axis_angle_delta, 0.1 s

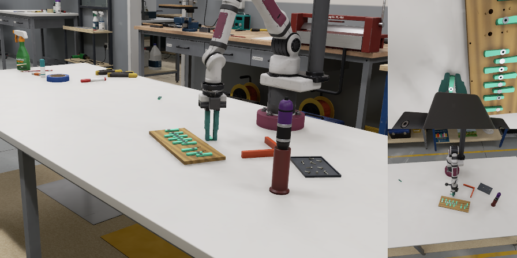R 331 -13 773, 0 0 -100, 86 -51 0, 13. Camera 1346 1030 1213, -64 -71 -27, -75 66 2

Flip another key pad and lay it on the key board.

position: 0.0 0.0 0.9; rotation: -0.01 -0.06 1.00 0.3; gripper: 0.9
